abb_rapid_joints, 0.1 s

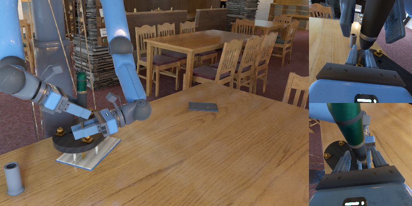R joints 11 11 96 59 -101 102, 518 -107 213, 12 83 -54, 99 -14 1, 62. L joints -16 31 37 80 -82 69, 517 -132 140, -20 -96 -20, -98 20 0, 23. Torso joints 724. Base. Camera 1291 -403 573, -74 55 -38, 58 81 3
T_ROB_R: MoveAbsJ [10.7,10.7,95.9,59.1,-100.9,102.2], vmax, fine, tool0;
T_ROB_R: g_MoveTo 61.6;
T_ROB_L: MoveAbsJ [-15.7,31.3,36.8,80.1,-82.2,69.4], vmax, fine, tool0;
T_ROB_L: g_MoveTo 22.8;
Set_torso [724.4];
Set_base [0.0,0.0,0.0];

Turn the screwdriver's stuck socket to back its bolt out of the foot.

T_ROB_L: MoveAbsJ [-16.0,30.1,39.7,79.3,-81.9,70.7], vmax, fine, tool0;
T_ROB_L: g_MoveTo 0.0;
